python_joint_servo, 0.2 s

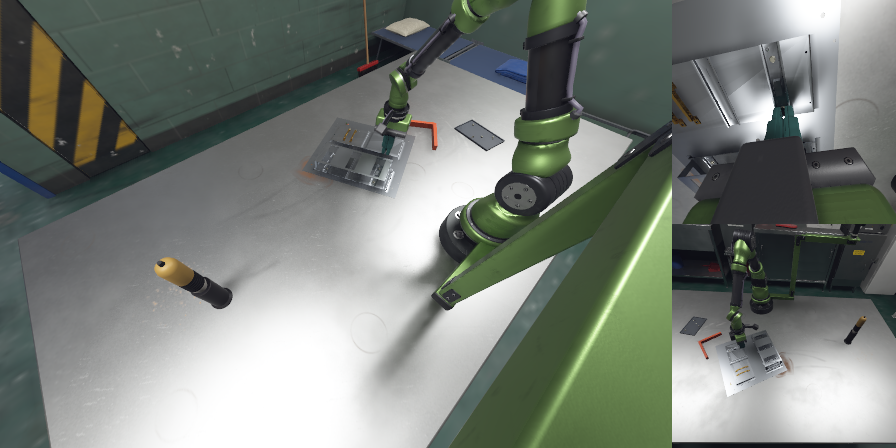R joints 6 28 -5 116 -9 41 41, 372 -72 27, 2 -3 -100, -89 -45 0, 5. Camera 31 455 531, 39 -35 -85, -66 -75 0
arm.servo_j([0.109, 0.484, -0.081, 2.023, -0.160, 0.715, 0.721])
arm.gripper.move(0.005)

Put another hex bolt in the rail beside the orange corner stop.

arm.servo_j([0.108, 0.484, -0.082, 2.023, -0.160, 0.716, 0.722])
arm.gripper.move(0.016)
